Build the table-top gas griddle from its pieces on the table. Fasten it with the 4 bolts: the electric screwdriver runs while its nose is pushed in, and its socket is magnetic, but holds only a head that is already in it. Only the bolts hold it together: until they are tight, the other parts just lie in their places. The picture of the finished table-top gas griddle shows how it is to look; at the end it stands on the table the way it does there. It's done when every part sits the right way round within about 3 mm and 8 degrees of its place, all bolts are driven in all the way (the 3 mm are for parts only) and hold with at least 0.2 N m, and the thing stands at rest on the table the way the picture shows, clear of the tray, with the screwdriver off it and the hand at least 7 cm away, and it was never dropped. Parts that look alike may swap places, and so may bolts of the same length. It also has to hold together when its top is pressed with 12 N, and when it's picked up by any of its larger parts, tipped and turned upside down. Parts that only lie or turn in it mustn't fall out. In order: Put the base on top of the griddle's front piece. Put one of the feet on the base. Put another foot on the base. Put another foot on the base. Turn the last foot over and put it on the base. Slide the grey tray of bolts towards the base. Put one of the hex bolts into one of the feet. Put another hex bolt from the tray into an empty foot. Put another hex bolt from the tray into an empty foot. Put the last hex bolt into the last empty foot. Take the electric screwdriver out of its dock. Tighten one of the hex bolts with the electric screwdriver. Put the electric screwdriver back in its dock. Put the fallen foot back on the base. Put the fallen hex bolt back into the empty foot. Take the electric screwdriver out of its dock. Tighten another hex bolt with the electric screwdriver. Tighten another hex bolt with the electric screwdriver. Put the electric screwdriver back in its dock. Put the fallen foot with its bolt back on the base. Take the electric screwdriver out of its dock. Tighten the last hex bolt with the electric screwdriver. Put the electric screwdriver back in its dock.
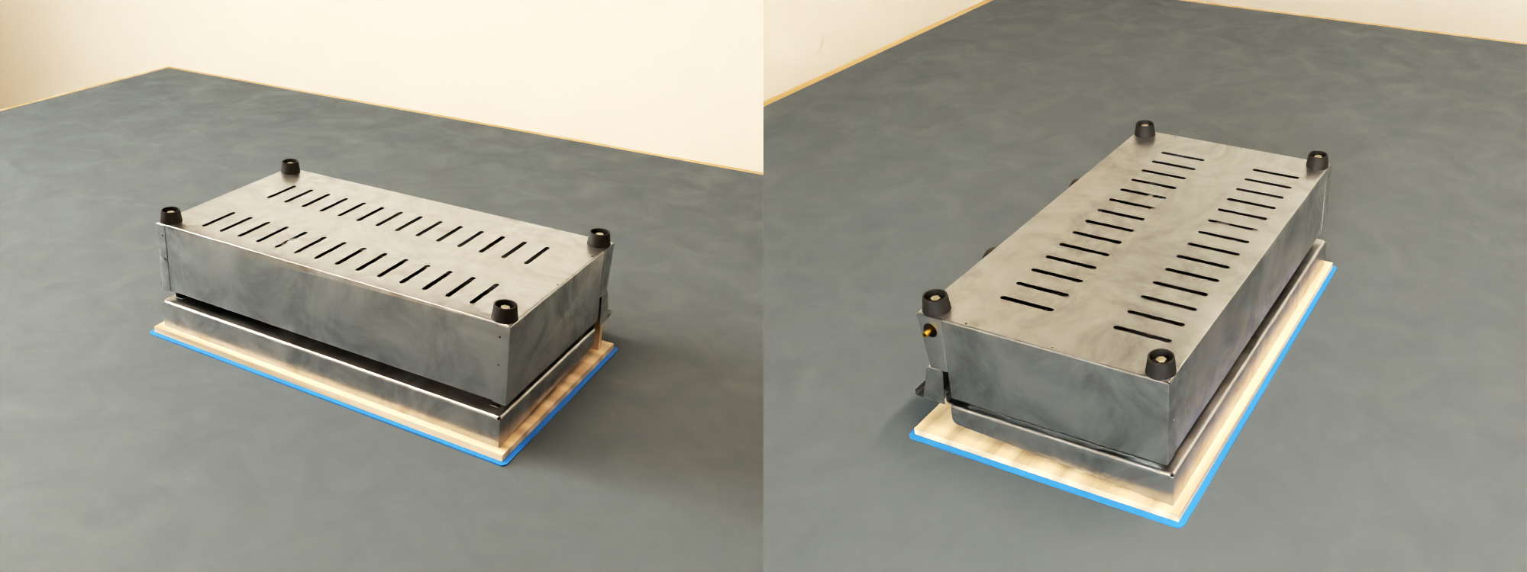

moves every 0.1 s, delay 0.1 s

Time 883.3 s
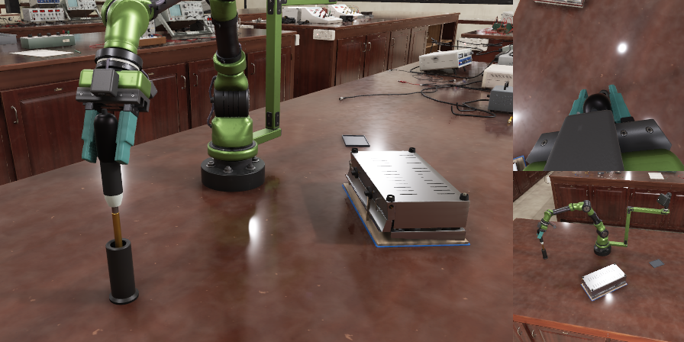C521 R447558418494585448401500512039e482498519

R533485516500491500500
R545493517500487500500
R551497517500485500500
R552497517500485500500
R554497517500485500500
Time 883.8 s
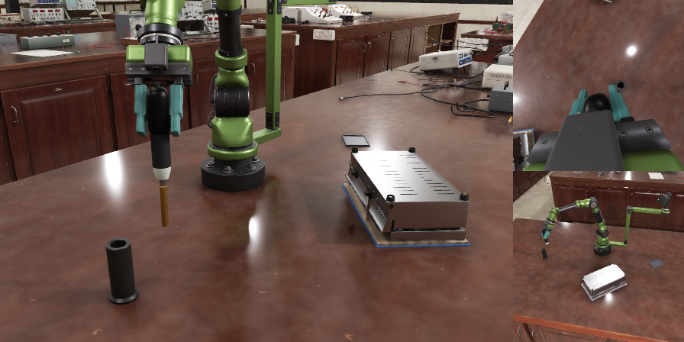C521 R470553427505585447401500490039e485493532

R555497516500485500500
R554497516500485499500
R554497517501485499500
R553498517501485500500
R553498517500485500500
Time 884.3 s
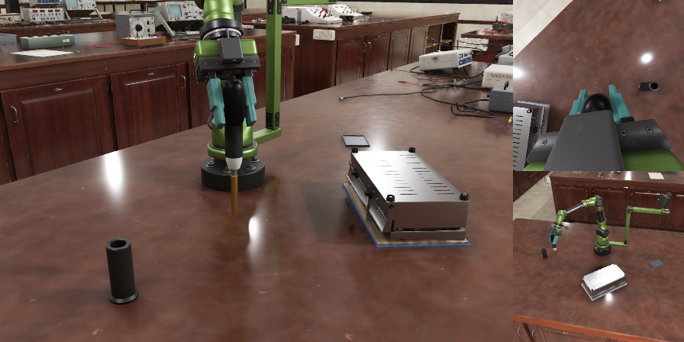C521 R499552436519585451407500463039e486491541

R553498517500485500500
R553497517500485500500
R552497517500485500500
R552497518500485500500
R553497518500485500500
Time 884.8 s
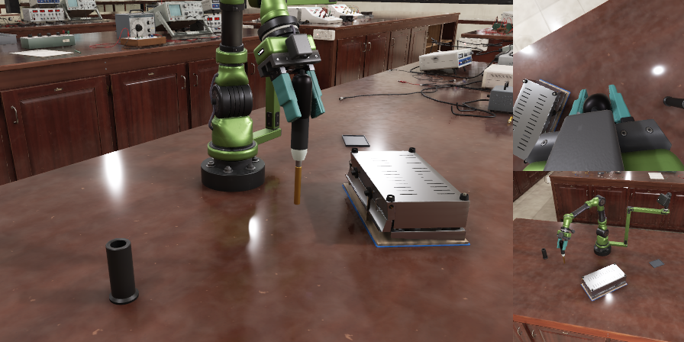C521 R527551445532585458421499439039e487491544

R554497518500485499500
R554497517500485499500
R552496517500485500500
R552497517500485500500
R553496517500485500500
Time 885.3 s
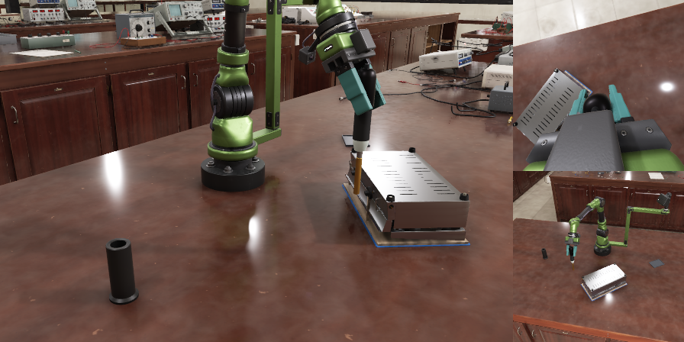C521 R556550455542585468441500419039e492492540

R553497517500485500500
R551497517500486500500
R551498518500486499500
R551497518500485499500
R551497518500485500500
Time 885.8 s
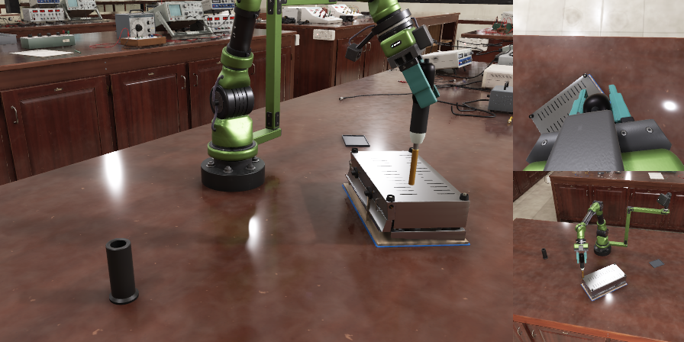C521 R583549464549585481465500406039e502495531

R551497518500485500500
R546500517500487499500
R537504514500489499500
R524506509500493500500
R512507504500496500500
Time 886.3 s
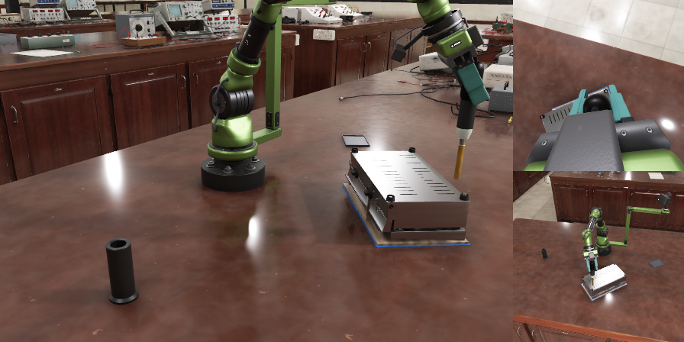C521 R605550472552585493486500401039e513501524

R504504501
hold
hold
hold
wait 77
R500500497
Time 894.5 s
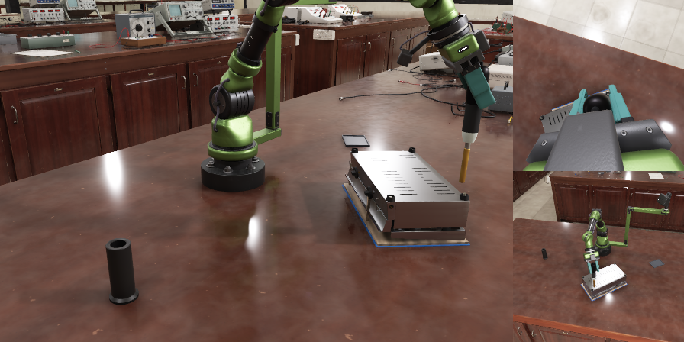C521 R606552473552585493487500401039e514502523

R500501493502500500500
R500501490504500500500
R500501489504500500500
R501502488504500500500
R502502487504500501500
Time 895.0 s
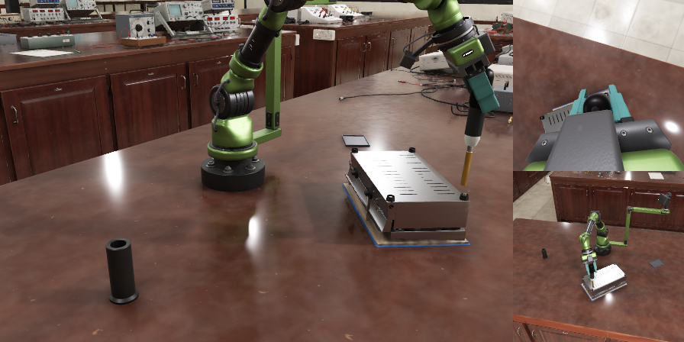C521 R606553468552585498487506401039e516505518

R501501489503500501500
R500501492502500500500
R500501495502500499500
R501502497
R501502499
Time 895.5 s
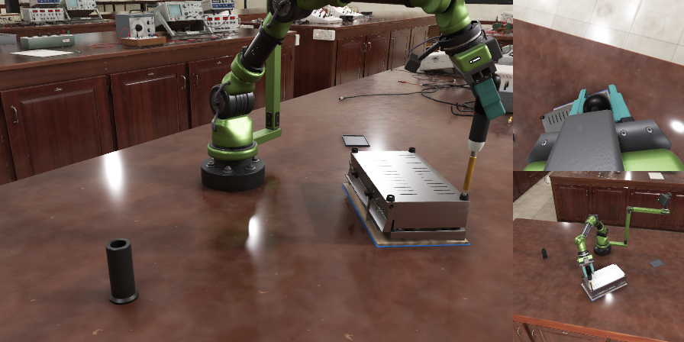C521 R607554464552586502487510401039e519509514

R500502500
hold
R500501500
R500501500
hold
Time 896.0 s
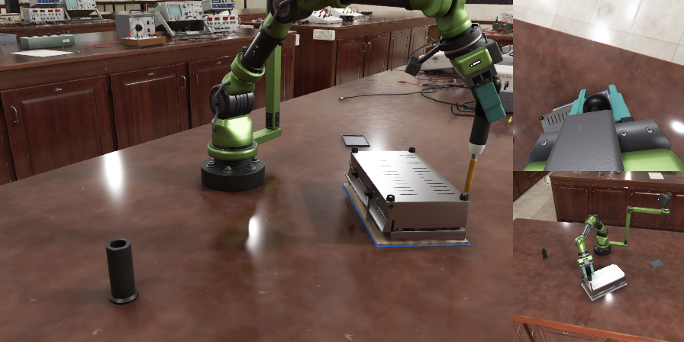C521 R607555464552585502487510401039e519509514

R499500500
R499500500500500501500
hold
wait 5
R501500501
R501501501
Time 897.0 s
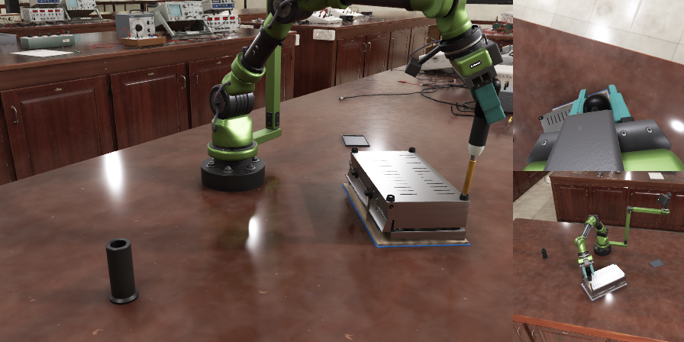C521 R607556464551586502487510401039e519509514

R501502501
hold
R500502500
hold
R500503500
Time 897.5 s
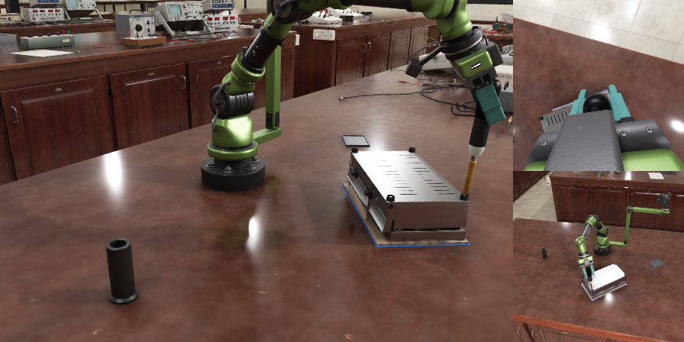C521 R607556464551586502487510401039e519510514

R500504500
hold
R500503498
R500502497
R501502498
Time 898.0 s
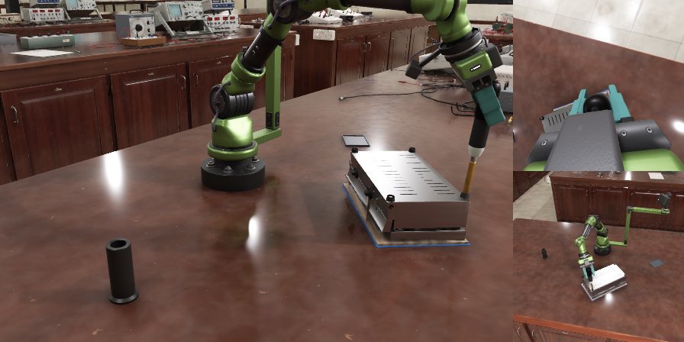C521 R607557464551586503487512402039e519510513

R501503499
R500503500
R499502501
R498502501
R497502500
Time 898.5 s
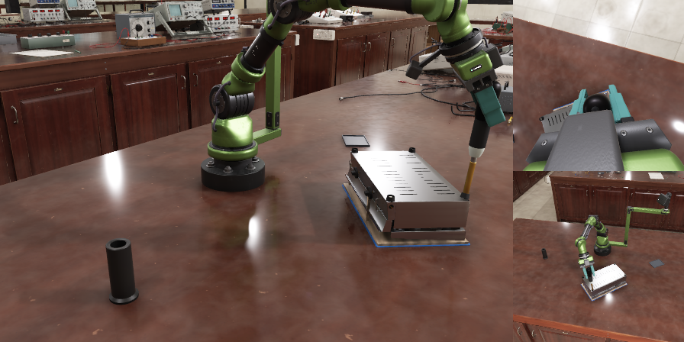C521 R607557465552586503487511401039e519509514

R496503498
R497503497
R498503496
R500503496
hold
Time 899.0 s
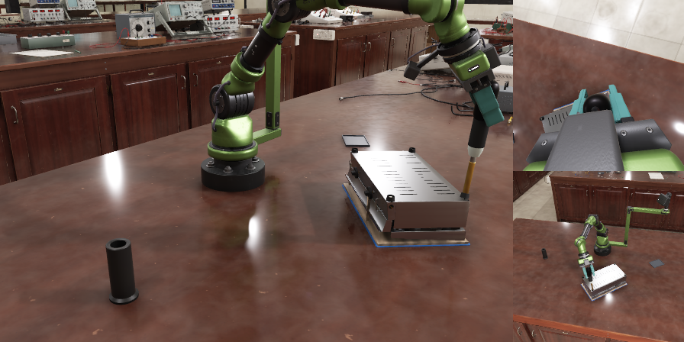C521 R607557465552585504487512402039e519509514

hold
R499502499
R499502502496500501500
R499501505494500500500
R498501507493500500500
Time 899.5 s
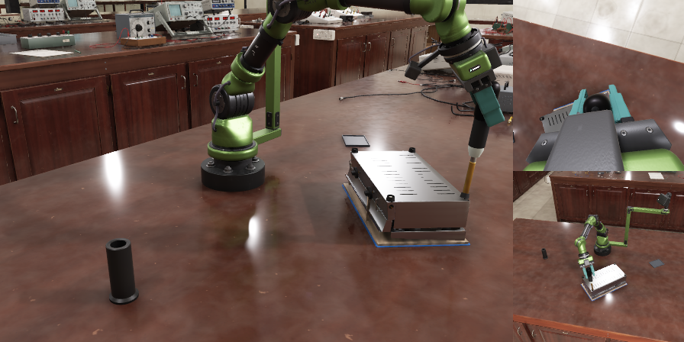C521 R607557465552585502487510401039e518508516

R498501508493500500500
R498502508494500500500
R499501505496500501500
R500501501498500501500
R499501499
